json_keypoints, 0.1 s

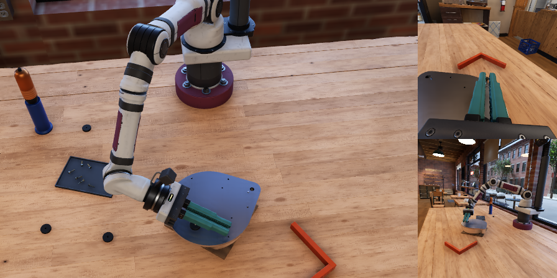R 517 -19 95, 41 86 -30, 90 -43 -1, 6. Camera 985 -111 954, -64 8 -77, 12 99 0
{"arm": {"points": [467.7, -122.7, 130.7, 505.3, -13.8, 94.8, 528.7, -25.0, 94.6]}}

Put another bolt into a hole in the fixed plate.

{"arm": {"points": [468.0, -121.3, 127.2, 507.5, -12.9, 92.2, 528.7, -23.2, 92.2]}}
